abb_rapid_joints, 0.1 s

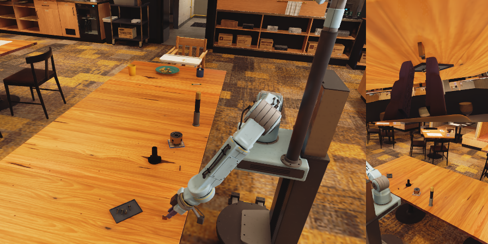R joints -83 68 -28 93 -39 13 102, 401 502 41, 57 4 -82, -7 100 0, 16. Torso joints 585. Base. Camera 223 1225 881, 17 -85 -49, -97 -22 4
MoveAbsJ [-83.5,68.2,-28.4,92.7,-39.2,12.9,102.3], vmax, fine, tool0;
g_MoveTo 16.0;
Set_torso [584.6];
Set_base [0.0,0.0,0.0];

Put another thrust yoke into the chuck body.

MoveAbsJ [-83.2,68.9,-28.5,92.4,-39.0,12.4,102.5], vmax, fine, tool0;
